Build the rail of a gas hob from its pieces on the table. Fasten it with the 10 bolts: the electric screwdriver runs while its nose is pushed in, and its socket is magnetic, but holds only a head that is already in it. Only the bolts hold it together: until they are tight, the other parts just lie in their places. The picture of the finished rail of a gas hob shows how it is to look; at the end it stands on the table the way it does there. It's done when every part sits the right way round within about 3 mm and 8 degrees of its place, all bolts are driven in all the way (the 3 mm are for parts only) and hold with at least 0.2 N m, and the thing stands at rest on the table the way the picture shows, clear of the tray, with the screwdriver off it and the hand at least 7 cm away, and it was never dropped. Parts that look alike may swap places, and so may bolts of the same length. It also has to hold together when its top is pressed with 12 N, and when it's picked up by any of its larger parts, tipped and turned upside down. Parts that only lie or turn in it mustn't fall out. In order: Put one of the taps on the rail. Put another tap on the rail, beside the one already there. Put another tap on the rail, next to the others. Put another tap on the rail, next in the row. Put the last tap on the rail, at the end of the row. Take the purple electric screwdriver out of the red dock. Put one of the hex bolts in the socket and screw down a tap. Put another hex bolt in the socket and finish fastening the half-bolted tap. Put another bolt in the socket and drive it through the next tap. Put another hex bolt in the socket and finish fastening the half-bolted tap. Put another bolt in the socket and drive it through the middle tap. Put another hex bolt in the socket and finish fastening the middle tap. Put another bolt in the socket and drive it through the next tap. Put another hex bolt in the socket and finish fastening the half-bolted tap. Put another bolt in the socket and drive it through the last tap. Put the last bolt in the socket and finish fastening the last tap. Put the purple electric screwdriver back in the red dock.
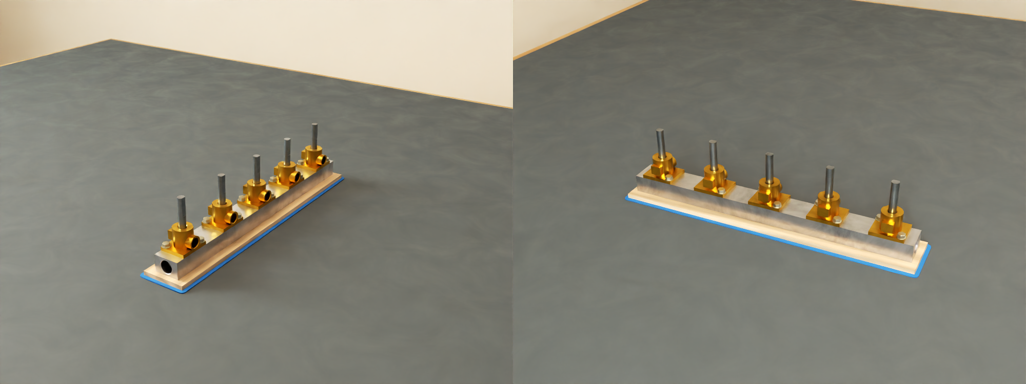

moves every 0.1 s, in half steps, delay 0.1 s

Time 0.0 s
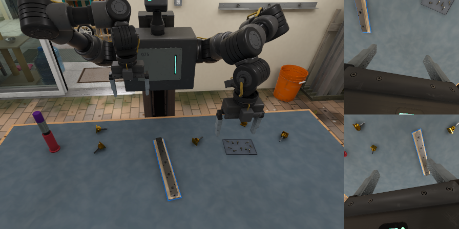C539 R462613419500600500600500509110e400544418 L553620374500600500600500510110e579550430

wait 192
R500494500 L500494500
R500486500e500486500 L500486500e500486500
R500476500 L500476500e500476500
R499468502e501466498 L499466502e503466499
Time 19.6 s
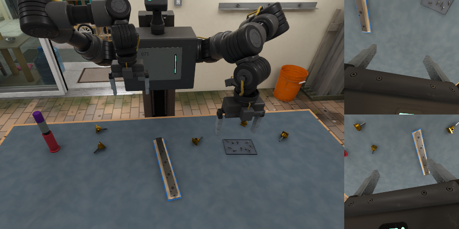C539 R462611419500600500600500509110e400543419 L553618374500600500600500510110e579549430

R499460502e501458498 L499460502e503458499
R500450500e501450498 L500450500e500448500
R500442500e501442498 L500442500e500442500
R500436500e501436498 L500436500e501436498
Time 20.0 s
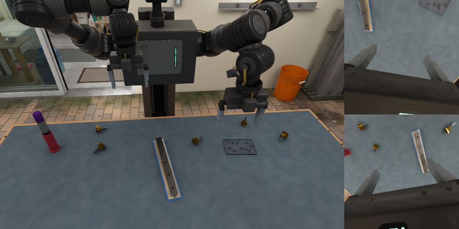C539 R462601419500600500600500509110e400532419 L553608374500600500600500510110e579538430

R500430500e501428498 L500430500e503428499
R499424502e500420496 L500424500e504420495
R499420502e499412491 L500420500e507414494
R500418500e499406485 L500418500e513408490
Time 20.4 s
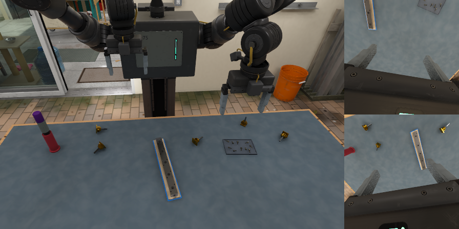C539 R462589419500600500600500509110e400523420 L553596374500600500600500510110e578528431

R500418500e500402477 L500418500e517402485
R500418500e500398468 L498416499e520396482
R499418502e501396460 L498418499e524392477
R499418502e500392451 L499418497e530386473
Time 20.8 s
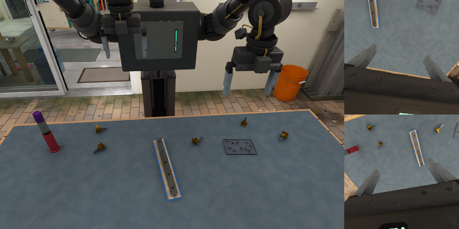C539 R462573419500600500600500509110e400508425 L553579375499600499600501510110e575515433

R497422501e500392440 L499422497e536386469
R498426499e501394432 L499428497e540386464
R498430499e501394425 L499432497e544386459
R498438499e499400418 L499440497e547390456
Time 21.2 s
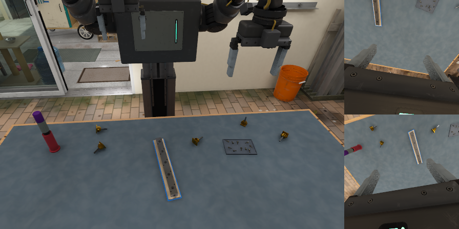C539 R462558419501600501600499509110e400495429 L553564375499600498600501510110e573502435

R498444499e499406414 L499448497e550396455
R498452499e500412412 L500454496e550402453
R497462501e500422412 L500464496e550412453
R497470501e499432414 L500472496e550422455
